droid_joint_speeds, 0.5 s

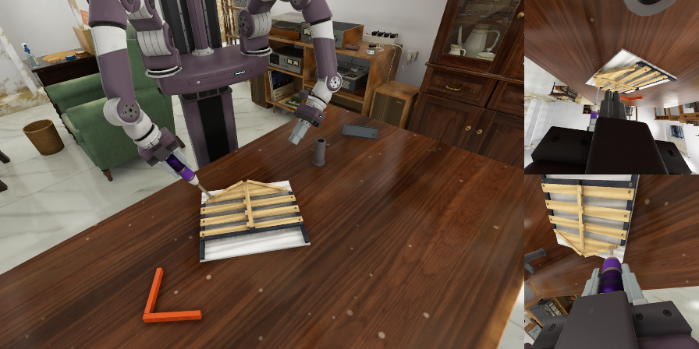R joints 24 38 28 86 36 42 -53, 452 -266 938, 4 41 -91, -2 -91 -41, 35. L joints 13 38 46 78 70 49 17, 458 121 910, 13 -69 -71, 99 11 8, 2. Torso joints 785. Base. Camera 1147 -330 1423, -71 33 -63, 46 89 -5

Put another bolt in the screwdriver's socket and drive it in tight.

[0.00, -0.14, -0.06, 0.06, -0.04, 0.15, 0.09, 1.00, -0.01, 0.00, 0.00, 0.00, 0.00, 0.00, 0.00, 1.00, 0.000, 0.000, 0.000, 0.000]
